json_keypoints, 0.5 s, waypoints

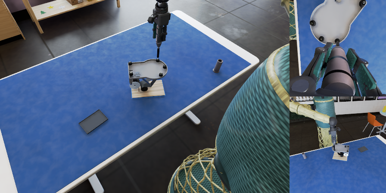R 729 79 366, -1 1 -100, 100 0 -1, 34. Base. Camera -41 544 981, 55 -27 -79, -44 -90 0
{"arm": {"points": [729.7, 77.8, 485.8, 702.2, 78.6, 366.0, 755.8, 78.7, 365.7]}, "base": [0.0, 0.0, 0.000]}

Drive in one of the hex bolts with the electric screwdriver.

{"arm": {"points": [727.8, 78.7, 479.4, 717.1, 79.6, 359.5, 737.1, 79.6, 359.4]}}
